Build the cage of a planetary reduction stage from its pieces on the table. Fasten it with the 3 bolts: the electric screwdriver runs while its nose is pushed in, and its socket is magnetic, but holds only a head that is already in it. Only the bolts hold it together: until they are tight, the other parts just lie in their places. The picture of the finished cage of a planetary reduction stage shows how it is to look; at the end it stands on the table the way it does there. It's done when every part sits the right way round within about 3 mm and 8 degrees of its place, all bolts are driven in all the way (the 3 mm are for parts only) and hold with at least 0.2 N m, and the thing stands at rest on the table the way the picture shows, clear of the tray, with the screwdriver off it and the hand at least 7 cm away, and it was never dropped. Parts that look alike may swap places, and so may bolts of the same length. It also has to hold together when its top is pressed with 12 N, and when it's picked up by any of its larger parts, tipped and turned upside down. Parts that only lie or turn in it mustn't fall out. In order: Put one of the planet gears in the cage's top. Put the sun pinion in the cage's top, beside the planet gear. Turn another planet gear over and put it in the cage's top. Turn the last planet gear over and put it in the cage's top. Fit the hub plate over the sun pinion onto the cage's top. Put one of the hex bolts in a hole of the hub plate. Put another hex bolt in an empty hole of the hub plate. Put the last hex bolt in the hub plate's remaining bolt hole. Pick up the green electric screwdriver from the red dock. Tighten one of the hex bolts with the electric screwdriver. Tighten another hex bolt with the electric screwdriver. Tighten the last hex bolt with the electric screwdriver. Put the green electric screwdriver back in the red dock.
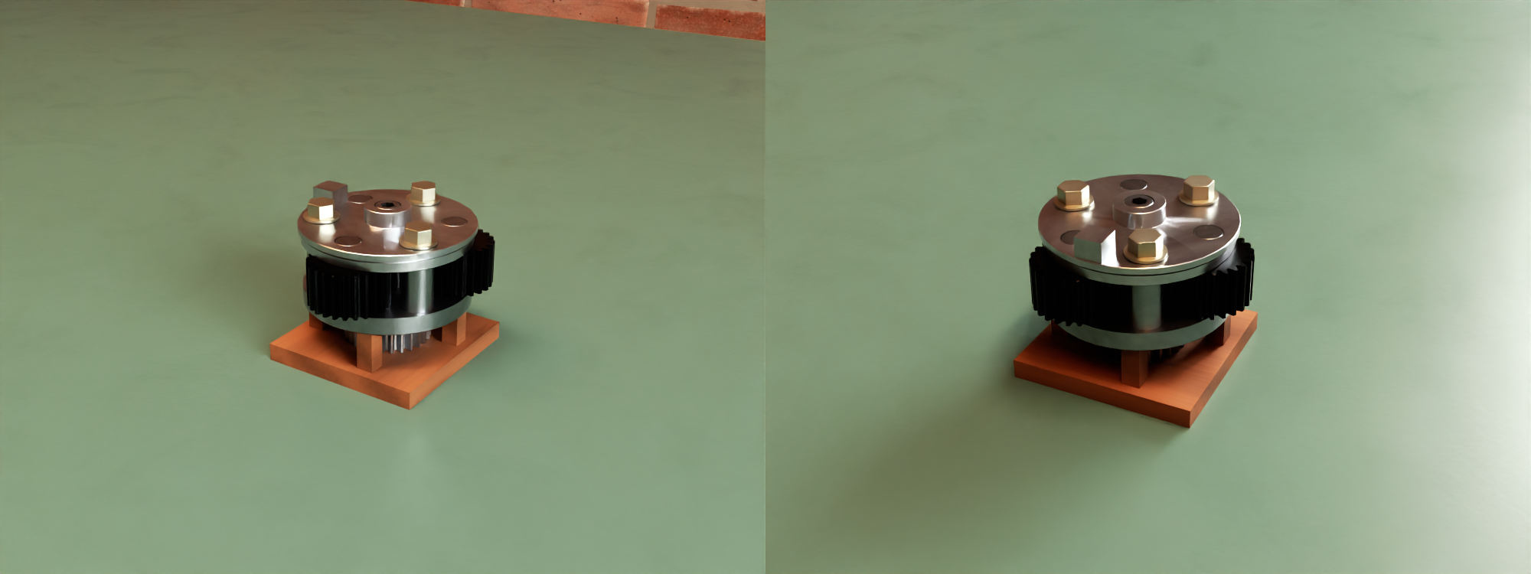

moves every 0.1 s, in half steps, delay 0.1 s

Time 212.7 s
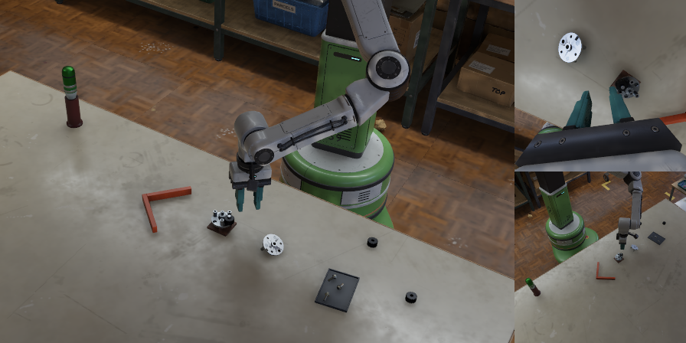C539 R516819606500600500406500465040e593728623

R605502479500430500500
R605506479502430499500
R603510480502430499500
R603510480500432500500
R603510480499432498500e554502556
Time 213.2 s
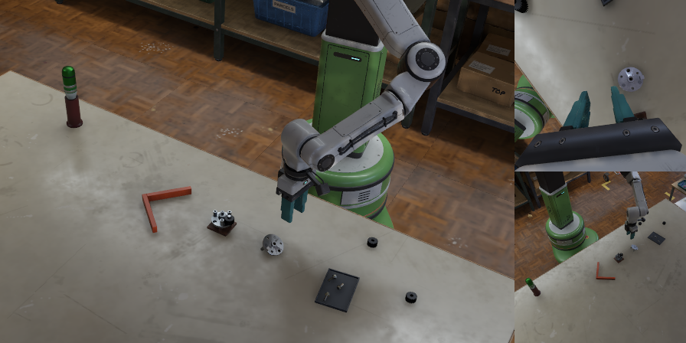C539 R543820601499600500446500416040e613730639

R605512479499430498500
R605518479500430500500
R605520481500432500500
R597520482500434500500
R591520482500440500500
